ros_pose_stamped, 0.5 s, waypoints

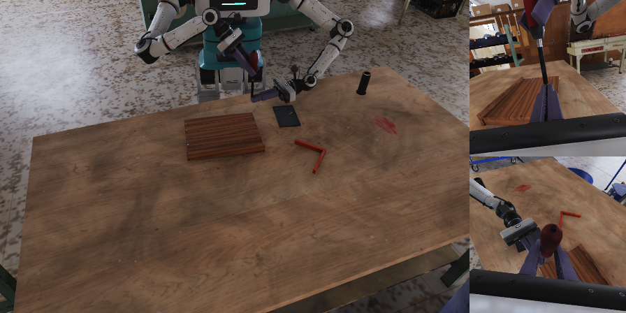R 424 58 1005, 35 61 -71, 87 -50 0, 29. L 418 64 866, 25 -96 -10, -97 -25 0, 2. Base. Camera 1592 -123 1693, -71 6 -70, 9 100 0
right_pose: {position: {x: 0.4243, y: 0.0583, z: 1.0050}, orientation: {x: -0.800, y: -0.462, z: -0.332, w: 0.191}}
right_gripper: {position: 0.0291}
left_pose: {position: {x: 0.4185, y: 0.0638, z: 0.8664}, orientation: {x: 0.586, y: -0.455, z: 0.530, w: 0.409}}
left_gripper: {position: 0.0022}
base: {forward: 0.0000, left: 0.0000, turn_left: 0.000}

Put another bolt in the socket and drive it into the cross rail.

right_pose: {position: {x: 0.4232, y: 0.0588, z: 1.0184}, orientation: {x: -0.800, y: -0.462, z: -0.331, w: 0.192}}
right_gripper: {position: 0.0010}
left_pose: {position: {x: 0.4183, y: 0.0638, z: 0.8670}, orientation: {x: 0.585, y: -0.454, z: 0.531, w: 0.410}}
left_gripper: {position: 0.0054}
